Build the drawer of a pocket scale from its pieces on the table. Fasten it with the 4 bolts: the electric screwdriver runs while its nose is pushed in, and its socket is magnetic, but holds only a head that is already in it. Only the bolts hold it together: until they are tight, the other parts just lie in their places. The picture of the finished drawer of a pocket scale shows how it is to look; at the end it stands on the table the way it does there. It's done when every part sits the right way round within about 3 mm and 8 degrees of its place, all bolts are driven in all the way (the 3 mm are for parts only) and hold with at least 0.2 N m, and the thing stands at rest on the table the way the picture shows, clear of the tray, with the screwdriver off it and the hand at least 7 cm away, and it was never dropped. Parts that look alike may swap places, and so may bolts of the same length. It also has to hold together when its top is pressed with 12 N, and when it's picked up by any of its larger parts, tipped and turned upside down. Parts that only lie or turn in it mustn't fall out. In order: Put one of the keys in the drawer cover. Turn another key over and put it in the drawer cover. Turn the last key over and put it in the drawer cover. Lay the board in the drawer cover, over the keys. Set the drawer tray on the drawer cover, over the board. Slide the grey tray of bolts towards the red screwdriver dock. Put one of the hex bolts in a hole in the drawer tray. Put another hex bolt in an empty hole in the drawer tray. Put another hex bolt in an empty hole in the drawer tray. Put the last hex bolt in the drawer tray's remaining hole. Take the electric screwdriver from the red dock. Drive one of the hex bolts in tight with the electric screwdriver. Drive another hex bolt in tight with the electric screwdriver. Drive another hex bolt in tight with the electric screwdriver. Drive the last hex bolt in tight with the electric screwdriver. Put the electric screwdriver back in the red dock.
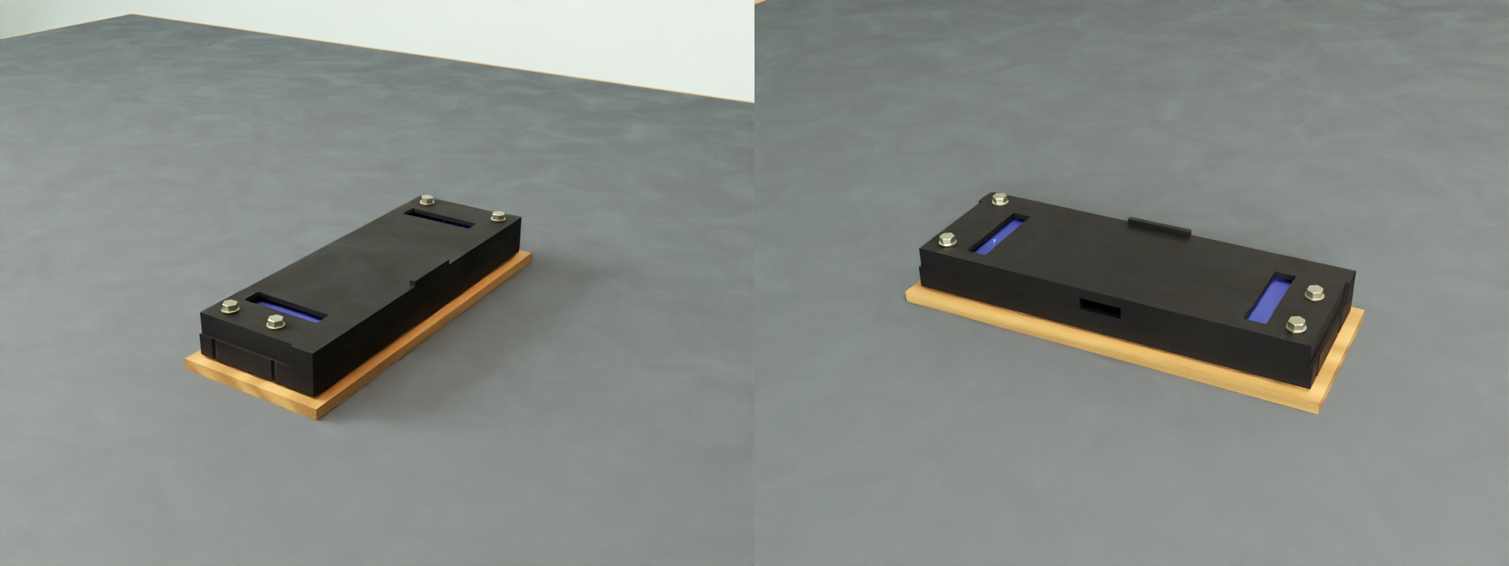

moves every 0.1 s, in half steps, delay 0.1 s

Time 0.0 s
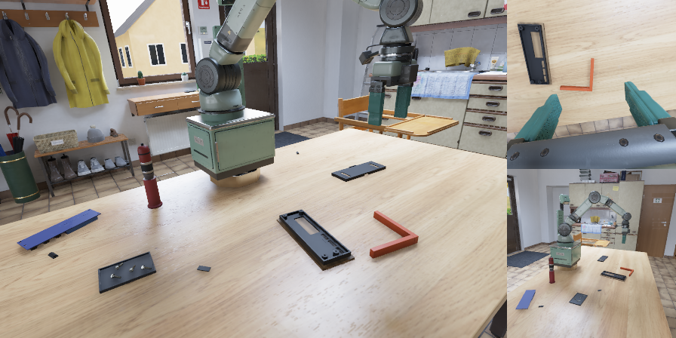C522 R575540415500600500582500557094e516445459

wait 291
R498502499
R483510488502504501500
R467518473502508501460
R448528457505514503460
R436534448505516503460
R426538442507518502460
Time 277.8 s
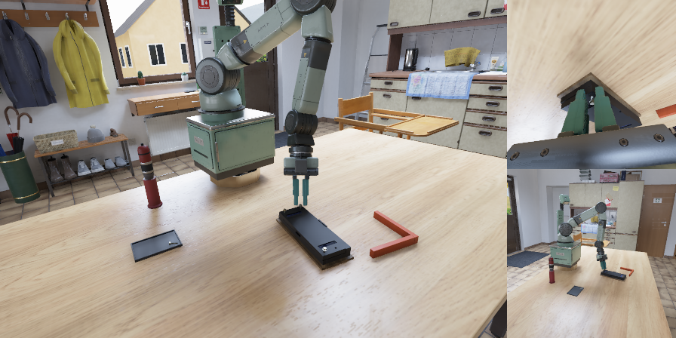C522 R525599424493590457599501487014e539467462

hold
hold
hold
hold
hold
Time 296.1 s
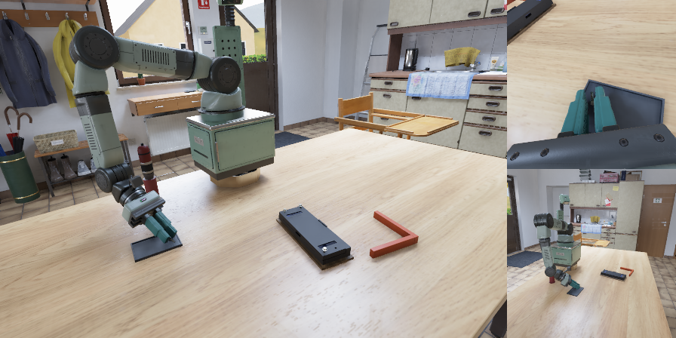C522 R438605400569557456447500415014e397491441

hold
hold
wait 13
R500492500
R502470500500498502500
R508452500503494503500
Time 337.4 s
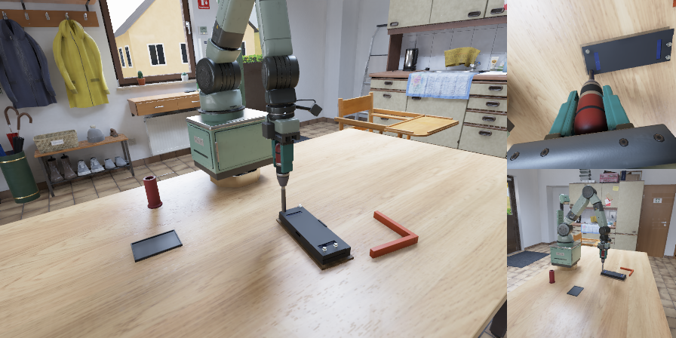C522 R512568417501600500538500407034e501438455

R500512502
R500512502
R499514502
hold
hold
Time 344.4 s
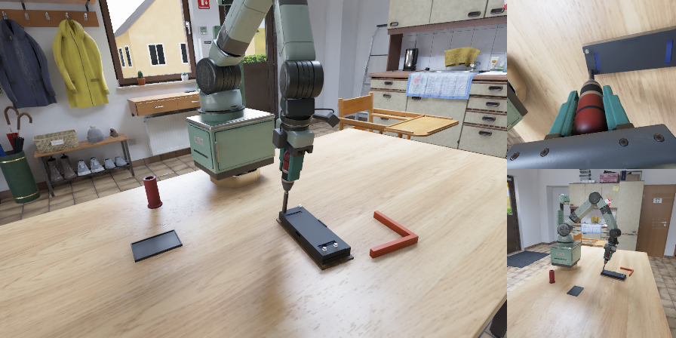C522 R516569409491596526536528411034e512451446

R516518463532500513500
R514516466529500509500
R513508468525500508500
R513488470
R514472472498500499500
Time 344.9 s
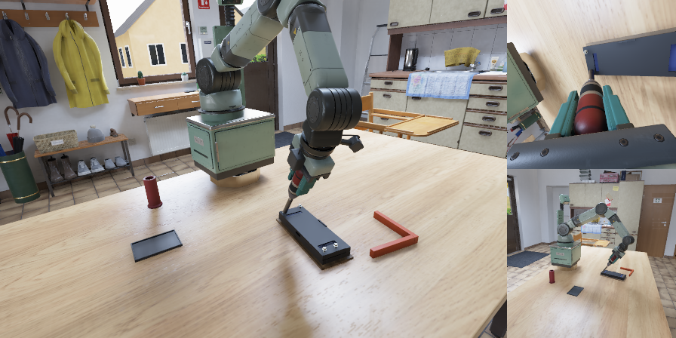C522 R520573400480583552531555423034e517472431

R521464466480500493500
R527466458470500489500
R532470453466500488500
R533472451464500486500
R533474451464500486500
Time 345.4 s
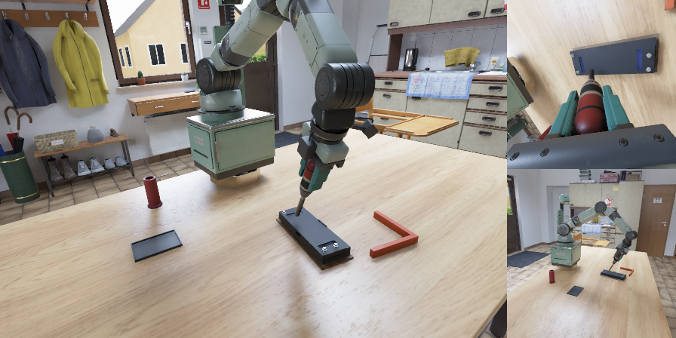C522 R525566390486592538534540415034e516467434

R531476451464500486500
R527480458468500487500
R524484463470500489500
R518492473477500491500
R514498480484500494500
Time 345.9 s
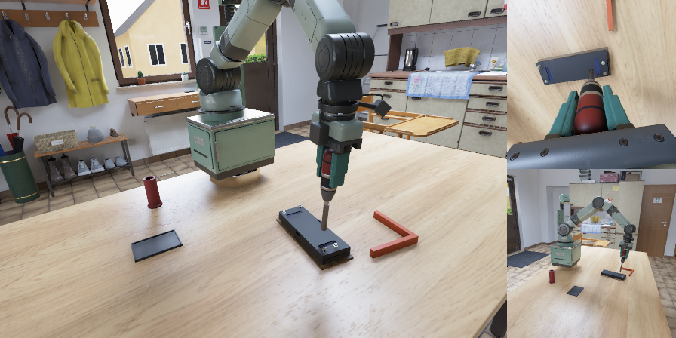C522 R533561379498600508537509408034e515458440

R507506488491500496500
R505510495496500499500
R502510500
R500508500
hold
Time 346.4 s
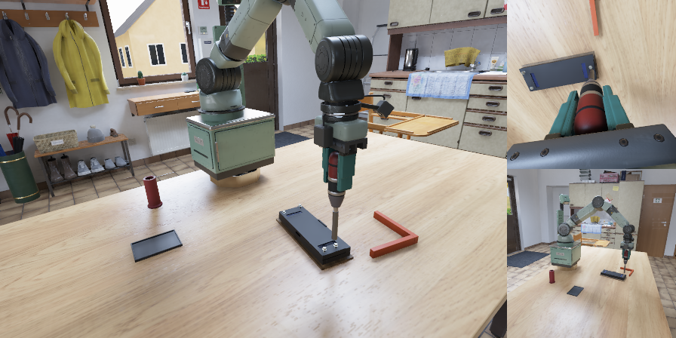C522 R536562376501600500538500407034e515458441

R500502500
R500500500
hold
hold
hold
hold
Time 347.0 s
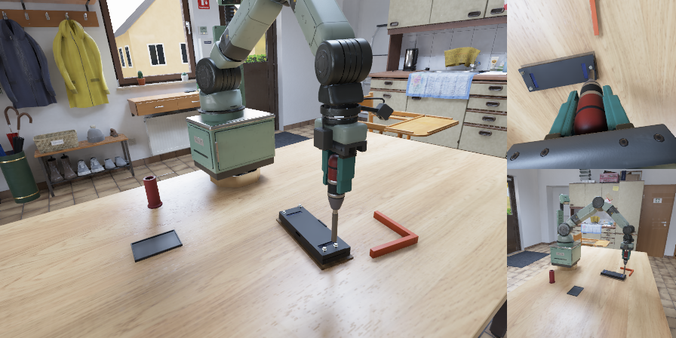C522 R535563376501600500537500407034e515459441

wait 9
R502502501
R507508504
R507510504
R505506503
R502502501
R502502501
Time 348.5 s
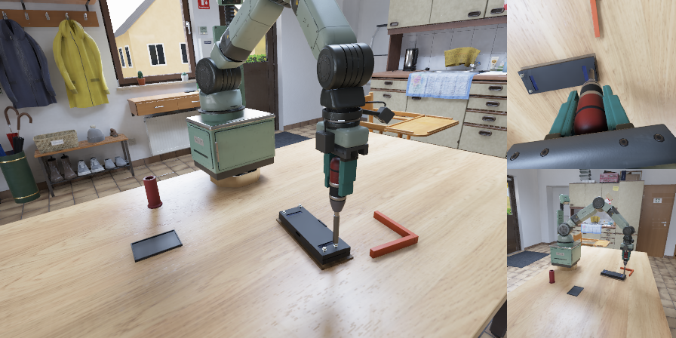C522 R537565377501600500538500407034e516459441

hold
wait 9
R500500500
R500504500
R500506500
R500506500
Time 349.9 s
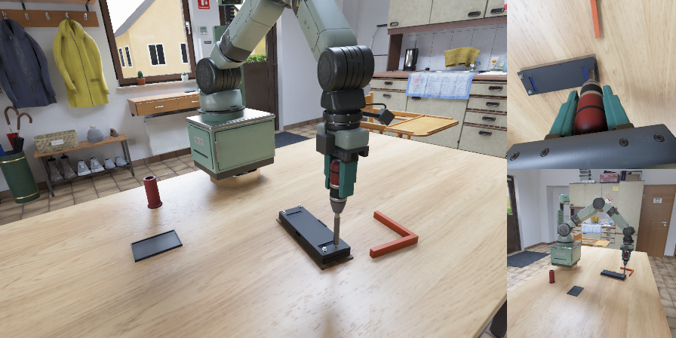C522 R537566377501600500538500407034e517460440

R500498500
hold
hold
hold
hold
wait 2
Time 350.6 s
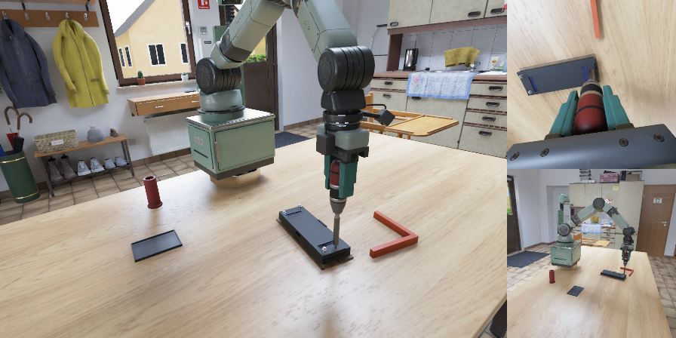C522 R537566377501600500537500407034e517460440

hold
hold
R500504500
R500508500
R500512500
R500514502
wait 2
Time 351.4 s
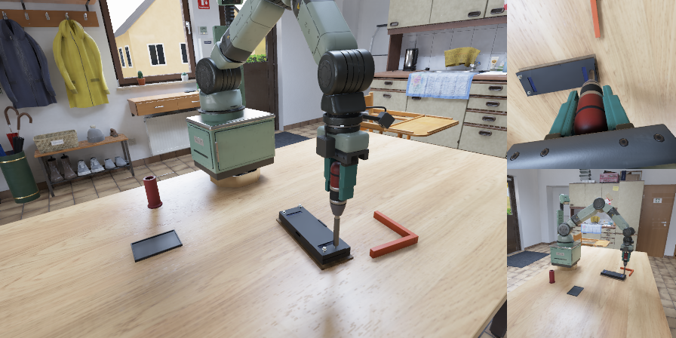C522 R537567377501600500537500407034e517461440

R500508502
R500510502
hold
R499510502
R500510502
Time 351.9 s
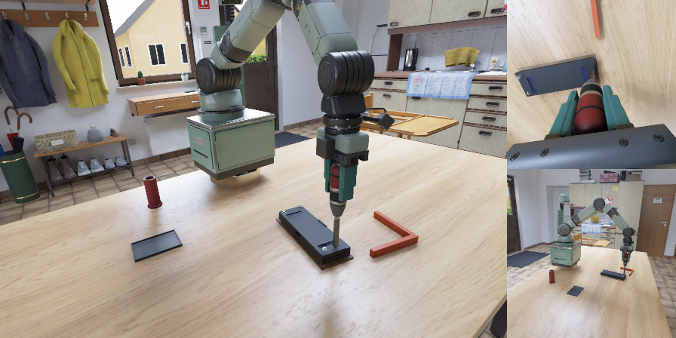C522 R537568377501600500538500407034e517461440

hold
R500510502
hold
hold
hold
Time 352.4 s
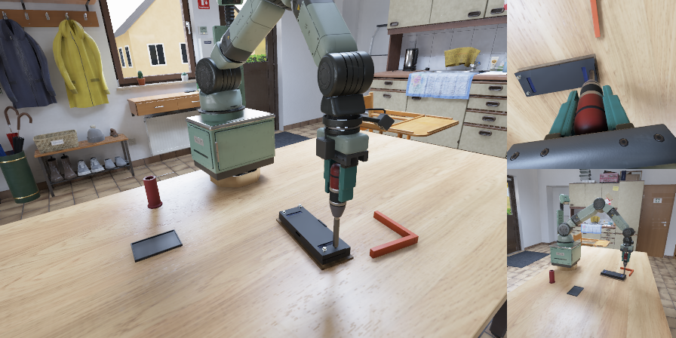C522 R537568377501600500538500407034e517461440

hold
hold
R500514502
R499516504
R499518504
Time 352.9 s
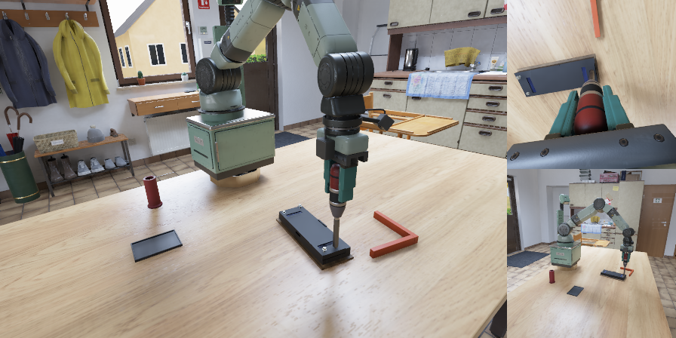C522 R537568377501600500538500407034e517461440

hold
R500520502
hold
hold
R499520504
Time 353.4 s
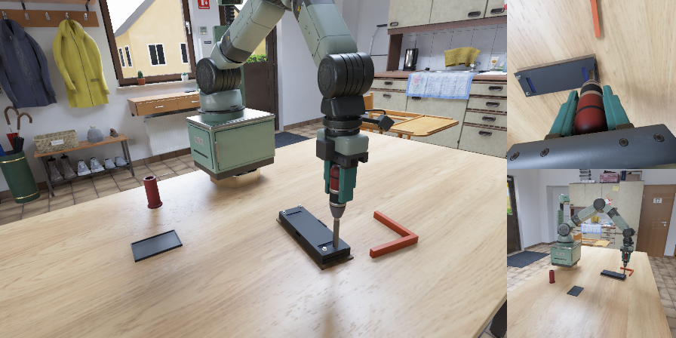C522 R537569377501600500537500407034e517461440

hold
hold
hold
R499520504
hold
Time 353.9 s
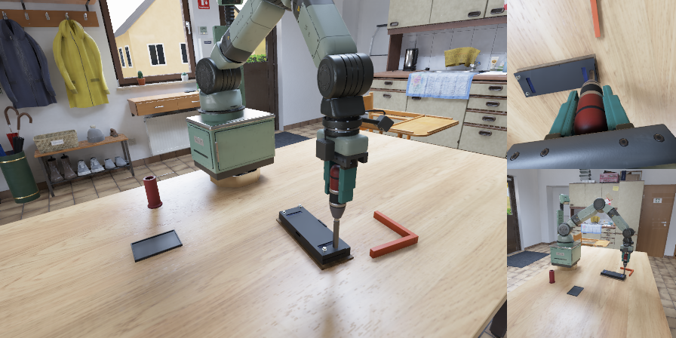C522 R537569377501600500537500407034e517461440

hold
R500520502
hold
R499520504
R499520504
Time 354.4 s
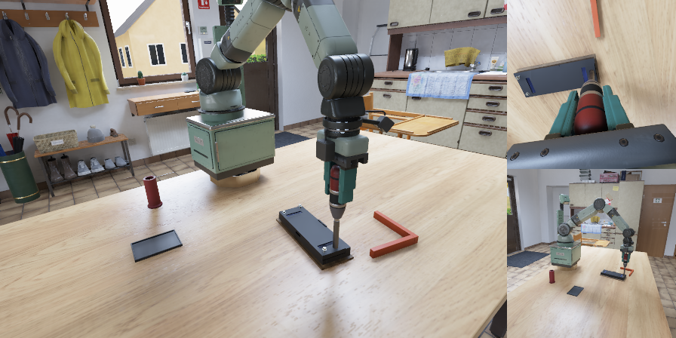C522 R537569377501600500538500407034e517462439

hold
hold
hold
R499520504
hold
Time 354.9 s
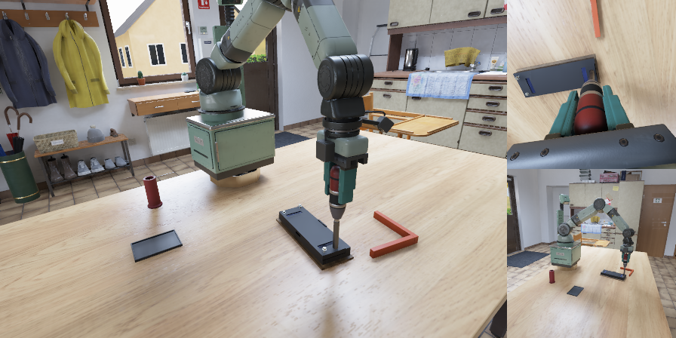C522 R537569377501600500538500407034e517462440

hold
hold
hold
R499522504
hold
R499520504
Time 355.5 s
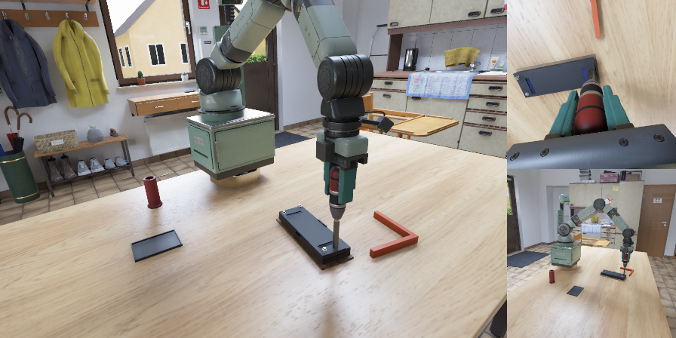C522 R537569377501600500538500407034e517462440

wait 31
R500518508496500499500
R501512520485500499500
R501508531473500500500
R501506539467500500500
R502506541465500500500
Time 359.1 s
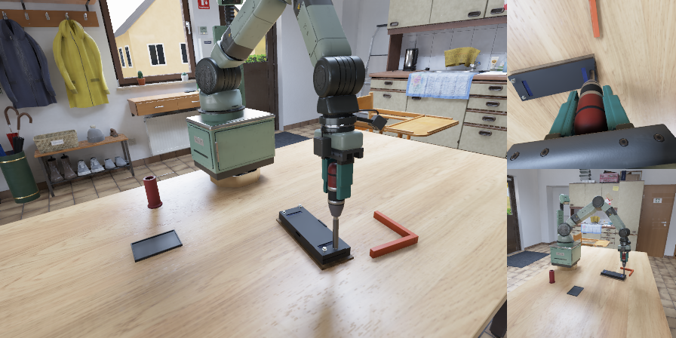C522 R537569381501599486538487408034e519457445

R502510543465500500500
R502514541465500500500
R502516541465500500500
R501516539467498500500
R503514536469498499500
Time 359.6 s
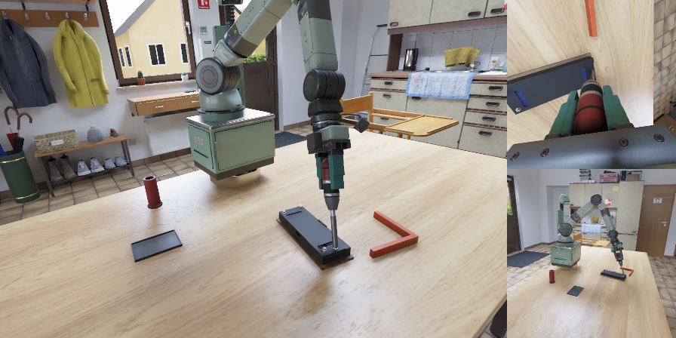C522 R537572391501589454537457418034e527452463

R502504534479500499500
R497482532494500499500
R492466533510502498500
R486462543524502498500
R482466552533502498500
